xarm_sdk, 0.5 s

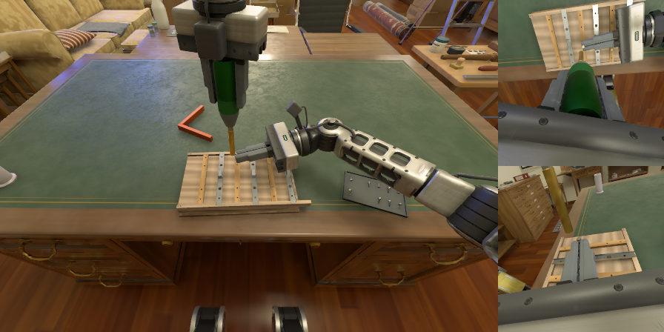R 440 19 106, -17 97 -17, 99 17 0, 1. L 426 35 267, 0 1 -100, -31 -95 0, 38. Base. Head 0 50. Camera 117 0 456, 64 0 -77, 0 -100 0
right.set_servo_cartesian([440.4, 19.4, 106.2, -179.7, -80.5, 99.5])
right.set_gripper_position(5)
left.set_servo_cartesian([426.1, 35.2, 267.3, -179.8, 0.2, -18.1])
left.set_gripper_position(290)
base.move(0.0, 0.0, 0.0)
head.move(-0.1, 50.0)

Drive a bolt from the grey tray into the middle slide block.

right.set_servo_cartesian([440.4, 19.5, 104.4, -179.2, -80.3, 99.0])
right.set_gripper_position(0)
left.set_servo_cartesian([425.2, 35.5, 268.7, -179.8, 0.2, -18.1])
left.set_gripper_position(0)
